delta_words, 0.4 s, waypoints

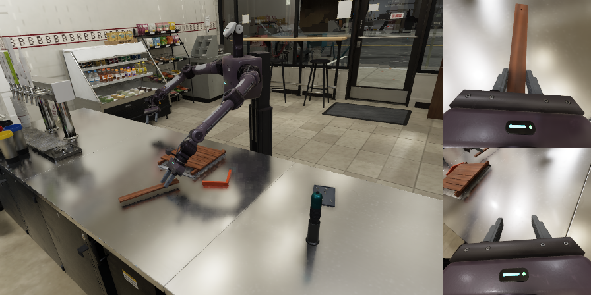R -558 653 1952, 4 53 -85, -98 19 8, 60. L -324 713 1172, -61 71 -35, -50 0 87, 37. Base. Camera 751, -2 42 91, 100 6 0

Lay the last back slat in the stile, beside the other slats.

R left 1 down 1 away 1 tipaway 0 L right 20 up 40 away 30 tipaway 4 cw 16 tipright 6 close 10 B500500500
